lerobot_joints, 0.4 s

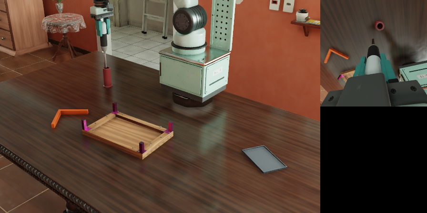R joints 90 20 38 117 -16 49 52, 208 -372 304, 0 0 -100, -100 9 0, 32. Camera 1365 983 815, -67 -58 -46, -65 76 0
{"j1.pos": 90.1, "j2.pos": 19.8, "j3.pos": 37.9, "j4.pos": 116.7, "j5.pos": -16.3, "j6.pos": 48.7, "j7.pos": 51.8, "grip.pos": 34}

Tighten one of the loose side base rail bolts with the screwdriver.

{"j1.pos": 78.1, "j2.pos": 20.8, "j3.pos": 39.9, "j4.pos": 120.1, "j5.pos": -19.1, "j6.pos": 45.4, "j7.pos": 60.8, "grip.pos": 0}
